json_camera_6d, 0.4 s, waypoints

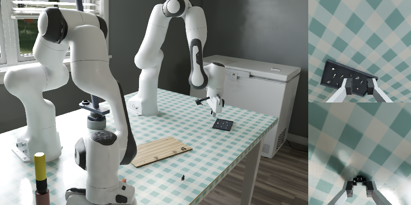R -149 364 852, -6 98 21, -99 -8 7, 23. L 334 61 1712, -4 95 31, -6 -31 95, 25. Camera 635, 5 -95 -31
{"right": {"position": [-0.149, 0.364, 0.852], "rotation": [-0.081, 0.200, -0.976, -0.995, -0.077, 0.067], "gripper": 0.023}, "left": {"position": [0.334, 0.061, 1.712], "rotation": [-0.997, -0.019, -0.075, -0.065, -0.313, 0.947], "gripper": 0.025}}

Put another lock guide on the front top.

{"right": {"position": [-0.149, 0.364, 0.852], "rotation": [-0.080, 0.200, -0.977, -0.995, -0.077, 0.066], "gripper": 0.018}, "left": {"position": [0.347, 0.008, 1.869], "rotation": [-0.986, -0.094, 0.138, 0.160, -0.301, 0.940], "gripper": 0.025}}
